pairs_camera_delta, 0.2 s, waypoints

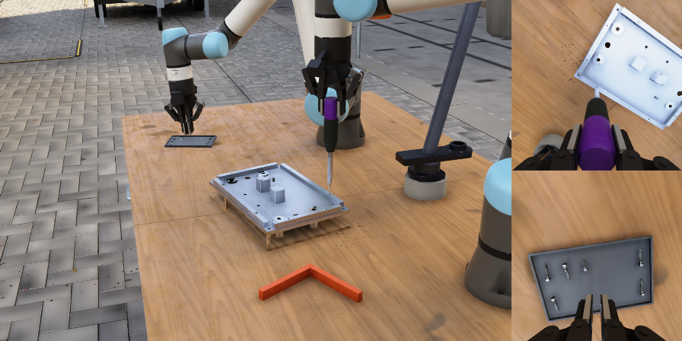R -212 -137 1879, 10 94 32, 96 -1 -27, 8. L 163 -140 1294, 4 92 40, -85 -18 49, 31. Camera 1393, -4 -93 -38

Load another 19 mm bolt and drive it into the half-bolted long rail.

R: position x=-24 y=-5 z=+26 rotation rx=+3.3 ry=-10.1 rz=+2.4 grip=+1 | L: position x=+0 y=-1 z=+0 grip=-31
